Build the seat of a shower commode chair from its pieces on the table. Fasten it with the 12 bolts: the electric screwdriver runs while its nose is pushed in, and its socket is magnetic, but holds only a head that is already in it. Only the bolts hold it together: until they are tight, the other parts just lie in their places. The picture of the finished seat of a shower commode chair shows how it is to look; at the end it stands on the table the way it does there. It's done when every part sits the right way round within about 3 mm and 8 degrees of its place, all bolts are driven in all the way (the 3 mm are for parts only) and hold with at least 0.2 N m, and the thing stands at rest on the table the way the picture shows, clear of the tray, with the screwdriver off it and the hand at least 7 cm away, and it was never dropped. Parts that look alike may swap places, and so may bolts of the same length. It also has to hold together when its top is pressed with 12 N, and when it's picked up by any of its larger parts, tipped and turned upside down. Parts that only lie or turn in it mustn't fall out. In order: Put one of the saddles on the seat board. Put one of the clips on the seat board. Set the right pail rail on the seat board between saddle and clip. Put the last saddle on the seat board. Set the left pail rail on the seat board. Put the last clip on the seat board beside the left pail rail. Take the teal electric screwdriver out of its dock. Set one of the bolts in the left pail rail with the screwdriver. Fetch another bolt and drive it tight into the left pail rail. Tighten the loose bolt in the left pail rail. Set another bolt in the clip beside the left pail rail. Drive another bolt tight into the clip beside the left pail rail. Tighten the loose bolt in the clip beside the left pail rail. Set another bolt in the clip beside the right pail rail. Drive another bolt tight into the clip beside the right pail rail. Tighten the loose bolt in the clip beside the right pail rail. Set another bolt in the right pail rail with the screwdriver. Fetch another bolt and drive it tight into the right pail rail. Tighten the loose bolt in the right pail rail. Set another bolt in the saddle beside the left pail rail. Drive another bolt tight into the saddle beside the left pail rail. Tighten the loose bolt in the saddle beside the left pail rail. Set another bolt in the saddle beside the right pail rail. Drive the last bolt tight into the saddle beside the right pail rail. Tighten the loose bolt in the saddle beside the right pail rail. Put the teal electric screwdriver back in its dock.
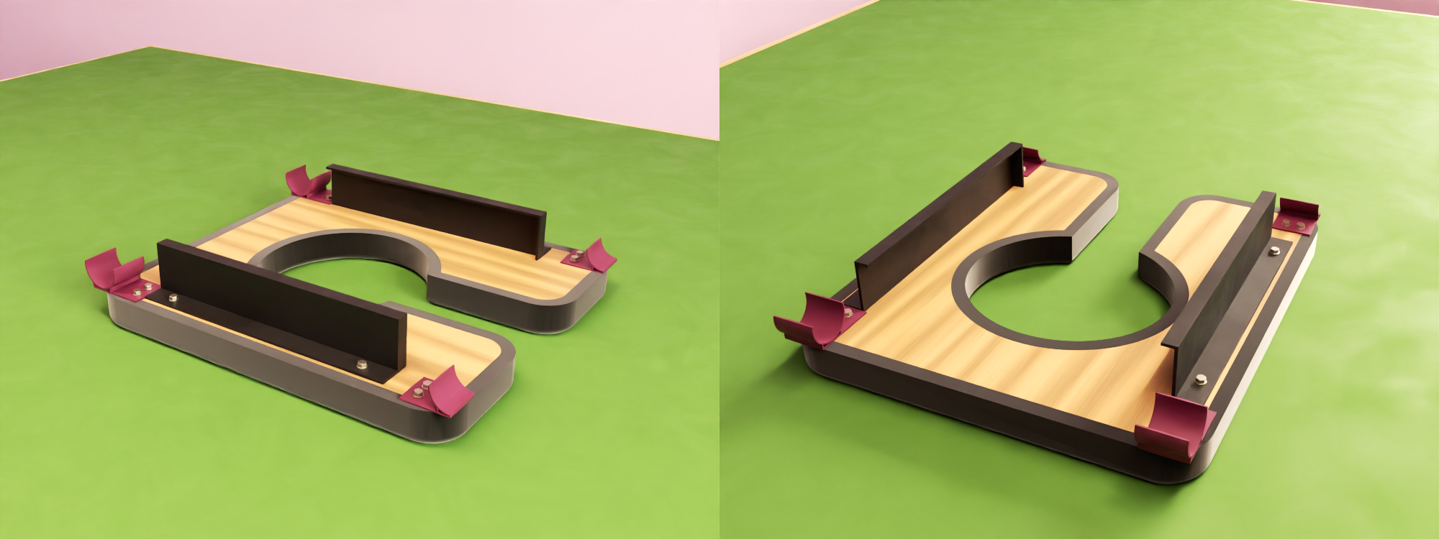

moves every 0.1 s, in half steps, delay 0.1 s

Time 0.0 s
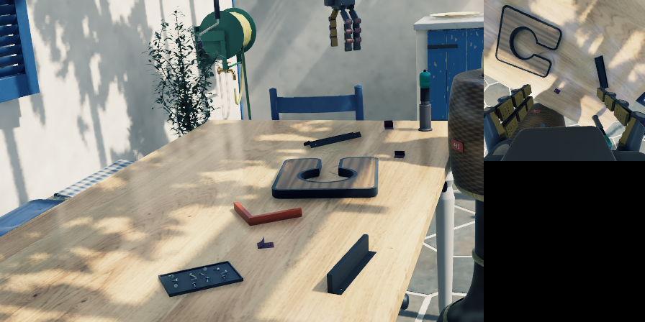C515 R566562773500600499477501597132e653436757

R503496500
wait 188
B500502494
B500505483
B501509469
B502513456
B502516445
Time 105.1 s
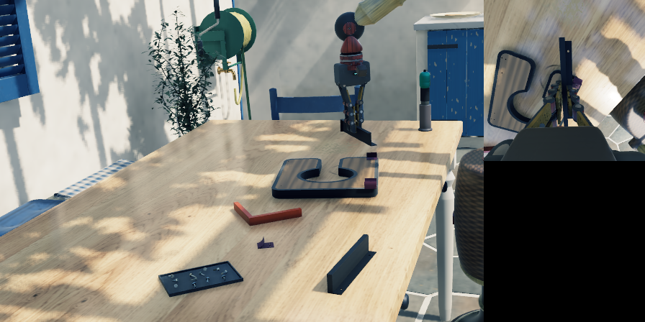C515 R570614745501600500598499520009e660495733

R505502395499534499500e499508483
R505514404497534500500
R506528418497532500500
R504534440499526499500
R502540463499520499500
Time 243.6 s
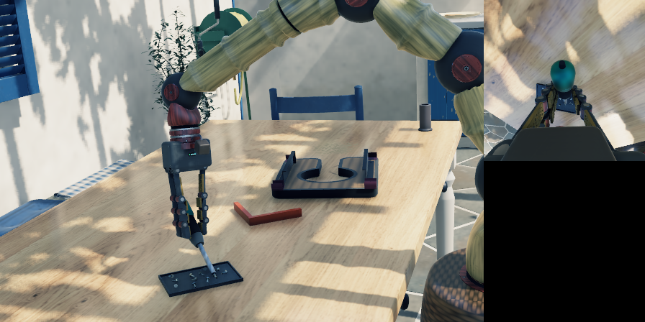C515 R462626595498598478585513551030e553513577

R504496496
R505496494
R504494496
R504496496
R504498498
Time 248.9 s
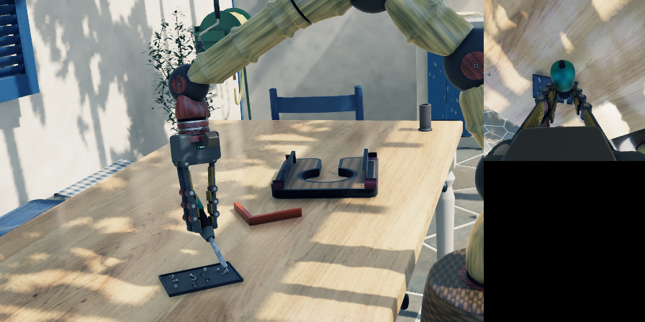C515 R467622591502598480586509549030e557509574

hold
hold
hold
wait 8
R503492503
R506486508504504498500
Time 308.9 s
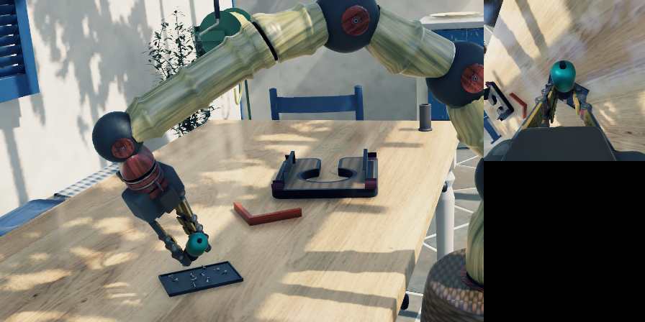C515 R464621553531587538431548446030e539522543

R492484523513540521500
R491482539516548526500
R490480551519554529500
R491482565521556530500
R491484577521556530500
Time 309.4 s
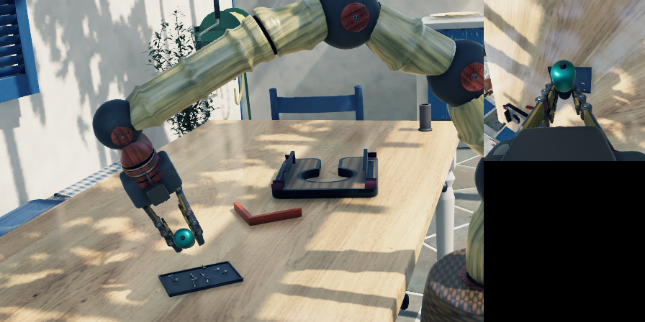C515 R461618561528588538407535487030e540520546

R493484589519556529500
R495484596519554529500
R496484601519552529500
R498484602518552528500
R501482605518550528500
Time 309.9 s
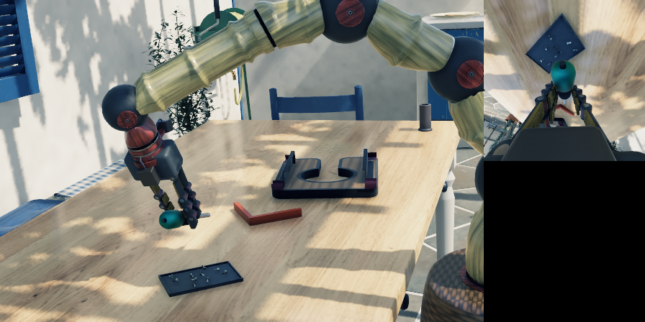C515 R459615586525588540408508539030e542519556

R502482606519548526500
R505480606518546525500
R507478607516546526500
R511476606516544526500
R515474604516542523500
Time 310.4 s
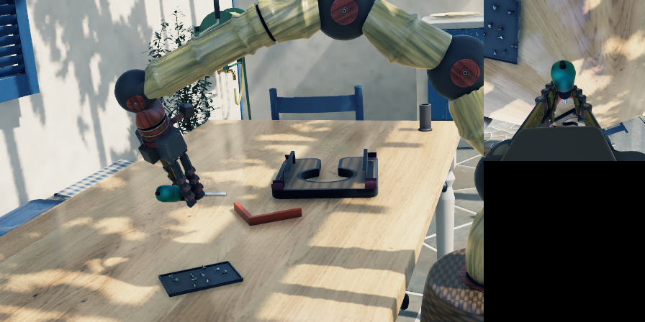C515 R459612615523587543436480574030e543519567

R515476601516542523500
R515478604516542523500
R519478603515540522500
R522476603515538522500
R523476604516538523500
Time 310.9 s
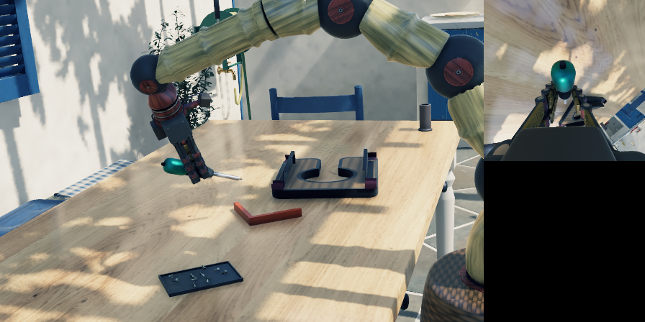C515 R463607642522586546474460588030e545520577

R526476604516538523500
R529476604515538522500
R532474601515538522500
R535474598516540523500
R536472596516538523500
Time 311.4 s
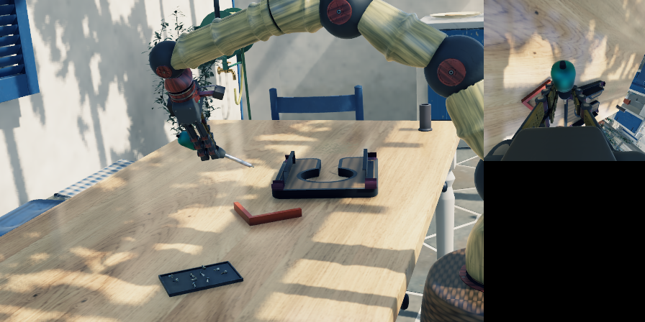C515 R470602670522584549515447583030e547521588

R537474595516538523500
R539476593516538523500
R544478593516538523500
R547476593518540525500
R551476592519540526500
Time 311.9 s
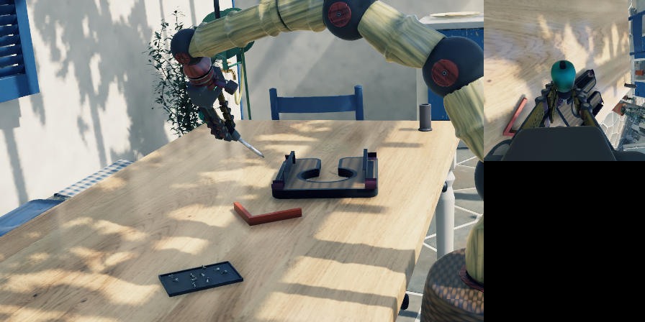C515 R482596698523581553558445559030e551523600

R554478589521540525500
R557480586519542526500
R558480584519542526500
R558482581521544528500
R558488579522544529500
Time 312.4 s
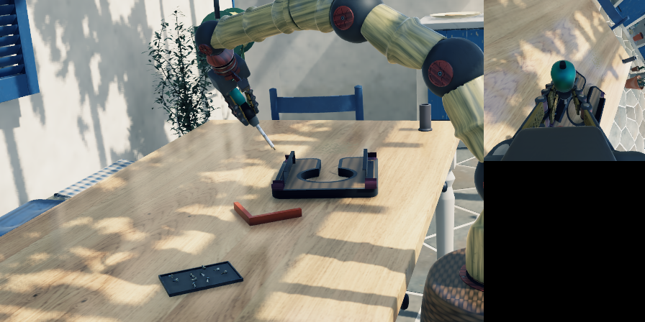C515 R495592720525578557585454526030e555526608

R558492573524544530500
R560494567524544530500
R560498556525546532500
R558508543525546532500
R548518528522540529500
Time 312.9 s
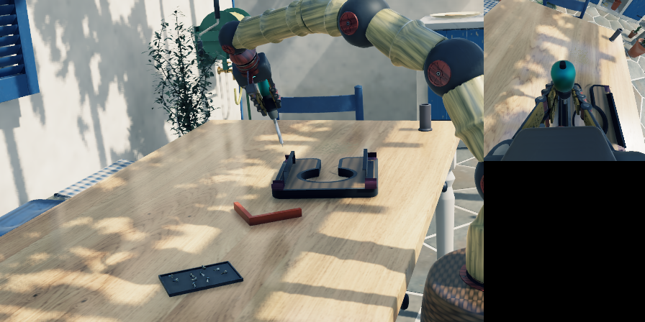C515 R511592739529573562596480479030e559529616

R540528516519534523500
R526536505513524515500e499528510
R515540498507514510500
R508534497
R506520497
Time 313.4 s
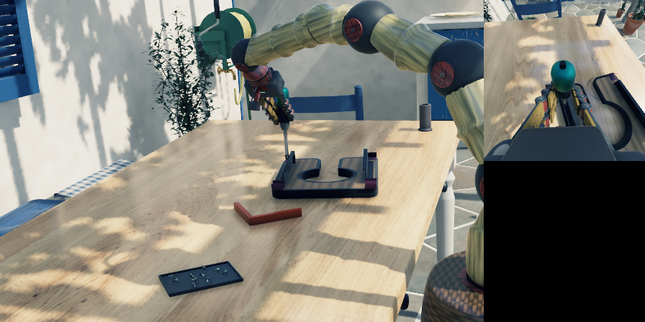C515 R519603743532570564590500456030e562533618

R504512496
R503506497
hold
hold
R501494496
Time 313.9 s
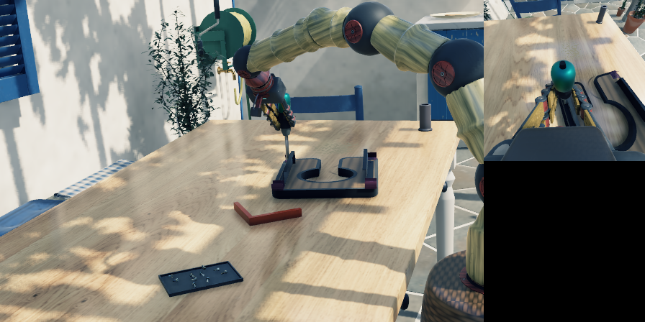C515 R519606743532571563590499456030e562534618

hold
hold
hold
hold
hold
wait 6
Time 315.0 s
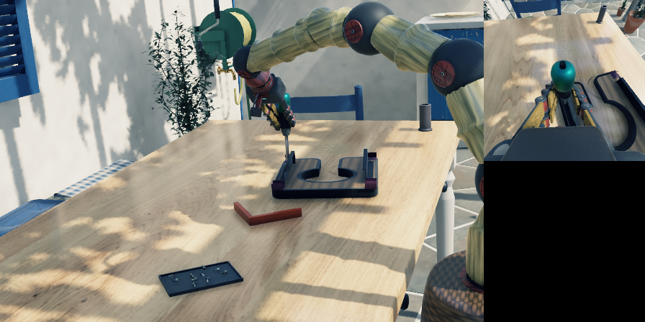C515 R519606743531571563590499456030e562534618

R503496494503500500500
hold
R501498493
hold
R501500496
R501498496
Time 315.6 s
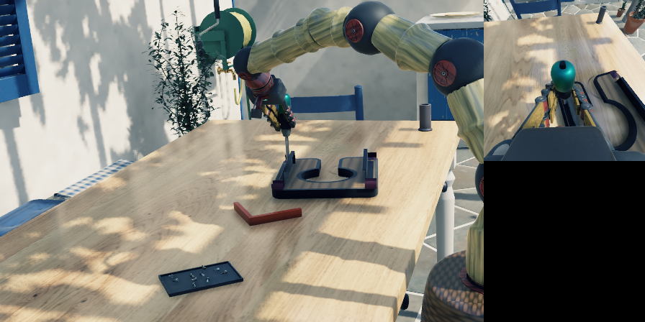C515 R519606742532570564590500456030e562533618

R501498496
R500498497
hold
R501496496
R503496494
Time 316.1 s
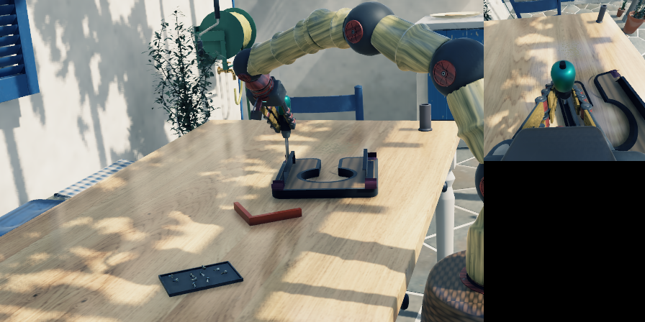C515 R519607742532570564590500456030e562534618

hold
R504494496
R504494498
R503494500
R500494500
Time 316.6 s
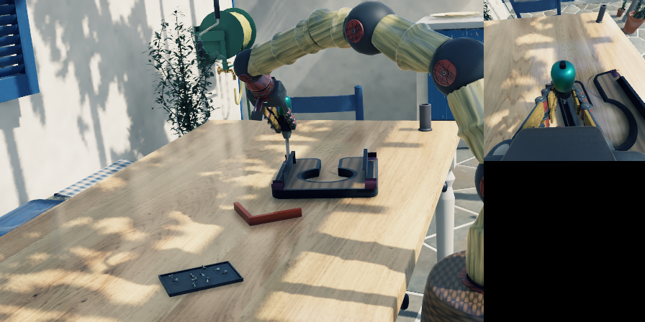C515 R520607742532570564590500456030e562533617

hold
R500496494
R501498496
R501498496
R501498499
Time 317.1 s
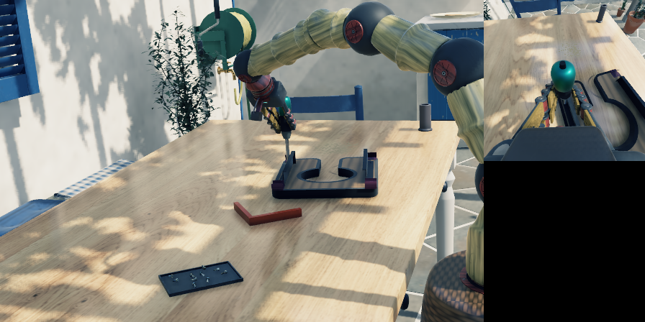C515 R520608742532570564590500456030e562534618

hold
hold
R503498497
R501498496
R501500496
hold
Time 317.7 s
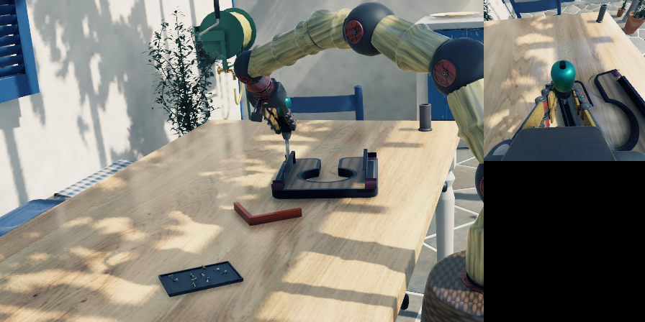C515 R520608742531570565590500456030e562534618

R500494497500500500500
hold
R503494497
hold
hold
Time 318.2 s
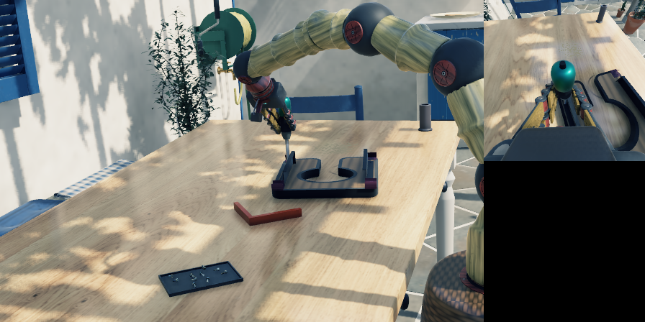C515 R520608742531570565590500456030e562534618

hold
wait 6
R501496496
R501498496
R503500497
R503504497
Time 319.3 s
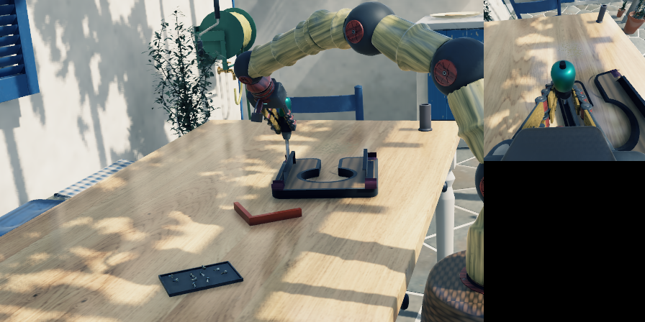C515 R520608742531569565590500456030e562534617

R503506497
R501508499
R501510499
hold
hold
